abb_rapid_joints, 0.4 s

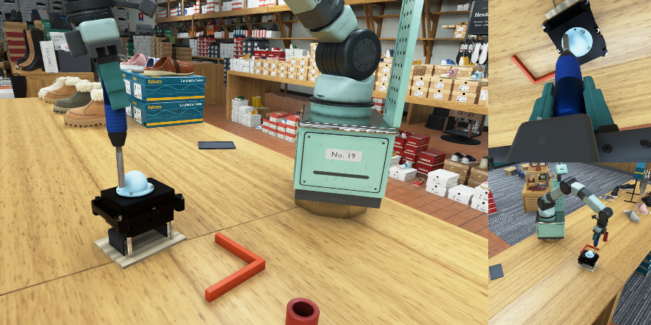R joints -37 44 10 71 -5 77 6, 399 343 298, -16 -12 -98, 64 -76 -1, 34. Camera 81 870 389, 17 -93 -32, -98 -19 4
MoveAbsJ [-37.2,44.1,9.6,71.0,-5.2,76.7,6.4], vmax, fine, tool0;
g_MoveTo 33.7;

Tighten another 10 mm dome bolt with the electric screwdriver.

MoveAbsJ [-31.5,43.0,11.0,73.1,-2.6,73.6,1.1], vmax, fine, tool0;
g_MoveTo 23.9;
